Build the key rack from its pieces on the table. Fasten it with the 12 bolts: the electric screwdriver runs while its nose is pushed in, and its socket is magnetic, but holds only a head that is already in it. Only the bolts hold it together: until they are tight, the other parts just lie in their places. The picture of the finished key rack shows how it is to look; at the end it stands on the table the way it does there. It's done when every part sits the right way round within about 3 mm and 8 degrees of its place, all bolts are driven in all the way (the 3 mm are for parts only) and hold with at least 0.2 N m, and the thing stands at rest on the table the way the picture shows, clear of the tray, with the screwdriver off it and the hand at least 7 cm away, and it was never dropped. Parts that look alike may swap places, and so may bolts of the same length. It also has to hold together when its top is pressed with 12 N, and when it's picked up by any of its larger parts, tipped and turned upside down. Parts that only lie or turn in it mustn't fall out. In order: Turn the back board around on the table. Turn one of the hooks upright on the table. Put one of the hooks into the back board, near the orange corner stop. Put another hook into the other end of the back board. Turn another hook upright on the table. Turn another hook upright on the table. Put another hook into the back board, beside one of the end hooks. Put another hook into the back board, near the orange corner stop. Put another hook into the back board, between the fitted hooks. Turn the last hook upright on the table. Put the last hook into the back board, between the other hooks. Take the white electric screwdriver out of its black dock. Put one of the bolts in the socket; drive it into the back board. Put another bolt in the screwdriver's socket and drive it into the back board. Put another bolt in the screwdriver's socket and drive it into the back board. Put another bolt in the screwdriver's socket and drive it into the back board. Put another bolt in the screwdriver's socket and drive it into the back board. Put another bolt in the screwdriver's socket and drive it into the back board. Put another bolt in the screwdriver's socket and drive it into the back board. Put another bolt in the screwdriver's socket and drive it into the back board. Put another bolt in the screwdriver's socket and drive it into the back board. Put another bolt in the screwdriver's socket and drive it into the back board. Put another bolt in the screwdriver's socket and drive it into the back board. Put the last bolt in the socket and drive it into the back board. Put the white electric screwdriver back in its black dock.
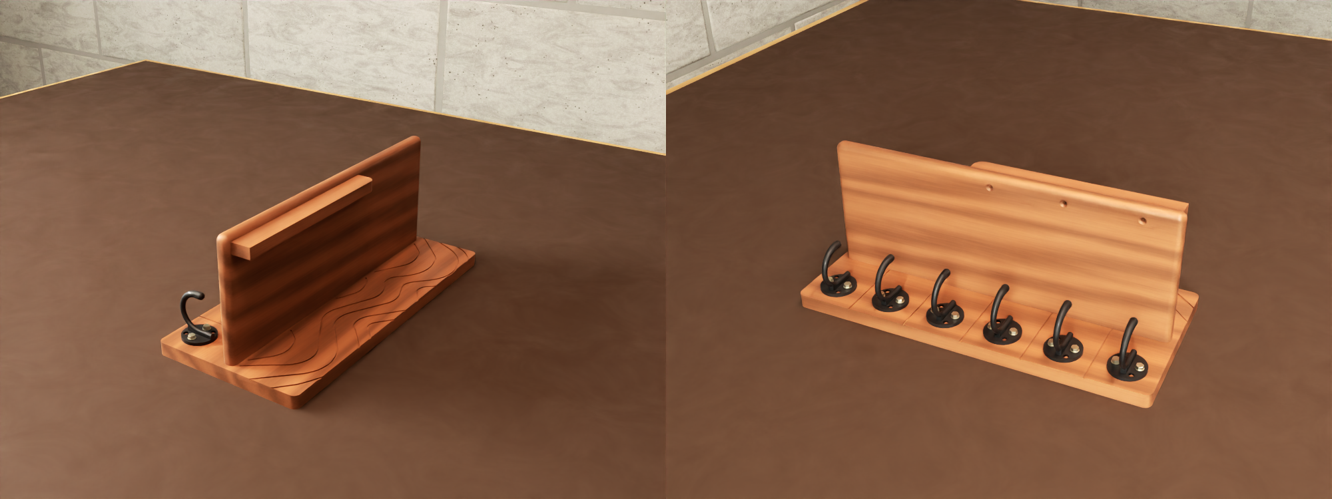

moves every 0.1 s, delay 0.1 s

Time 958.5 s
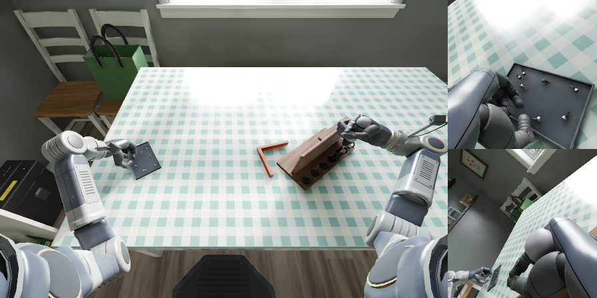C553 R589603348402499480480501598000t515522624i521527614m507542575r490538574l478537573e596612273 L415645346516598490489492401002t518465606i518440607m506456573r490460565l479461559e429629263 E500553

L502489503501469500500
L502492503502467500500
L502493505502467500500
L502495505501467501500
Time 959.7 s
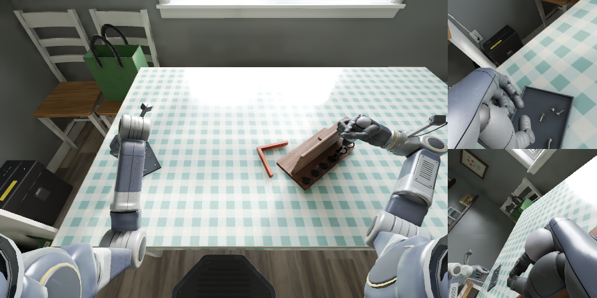C553 R589603348402499480480501598000t515522624i521527614m507542575r490538574l478537573e596612273 L419638353505598517597499477003t518467607i518440607m506456574r490460566l479461559e438628271 E500553

L504505506500467502500e504485531
L504509505500470502500
L502512504500474501500
Rt509527492 L501515502500483500500
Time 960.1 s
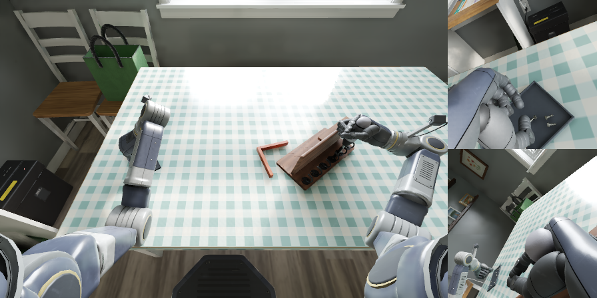C553 R589603348402499480480501598000t515522624i521527614m507542575r490538574l478537573e596612273 L420642356493598517595502531003t518467607i518440607m506456574r490460566l479461559e440622283 E500553

L499516501
L498511499
L499504499
hold
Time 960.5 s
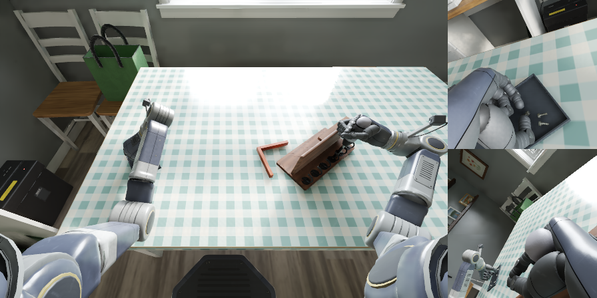C553 R589603348402499480480501598000t515522624i521527614m507542575r490538574l478537573e596613273 L420647357491598516591502540003t518467607i518440607m506456574r490460566l479461559e442621286 E500553

hold
L499500499
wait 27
Ri503485487
hold
hold
Rt510525493
Ri504484485
Rt509525493
hold
Rt509526492i503485486
hold
hold
hold
hold
hold
hold
hold
hold
hold
hold
hold
hold
hold
hold
hold
L500502498500502500500
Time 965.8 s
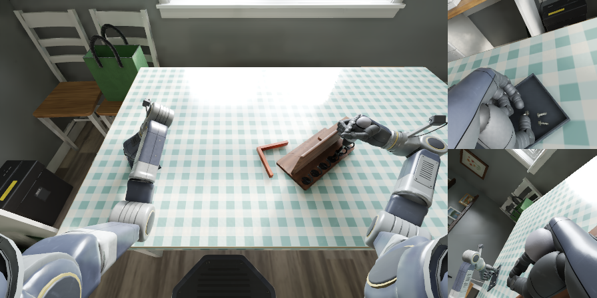C553 R589603348402499480480501598000t516522624i521527614m507542575r490538574l478537573e596613273 L420647357492598516592501540003t518467607i518440607m506456574r490460566l479461559e442621285 E500553

L500503498500503500500
L499504498
L499504498
L499504499
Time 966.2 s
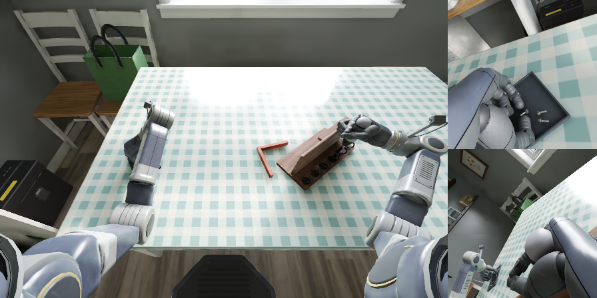C553 R589603348402499480480501598000t516521624i521527614m507542575r490538574l478537573e596613273 L420649357492598516593502538003t518467607i518440607m506456574r490460566l479461559e442622284 E500553

L499503499
hold
Lt499500501
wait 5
Lt499501501
hold
hold
hold
Lt499499501i500501500
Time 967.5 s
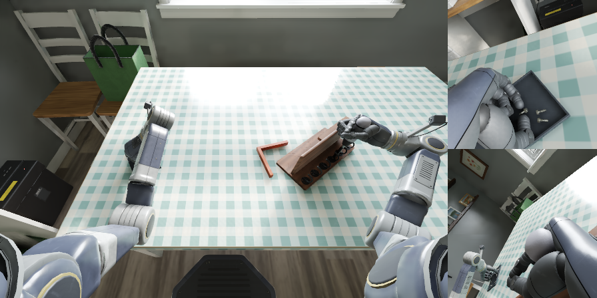C553 R589603348402499480480501598000t516521624i521527614m507542575r490538574l478537573e595613273 L420649357492598516593501538003t518466606i518440607m506456574r490460566l479461559e442622284 E500553

Lt500496501i500504501
L499502498
Li500505500
Lt500498500i501505500
Li501505500
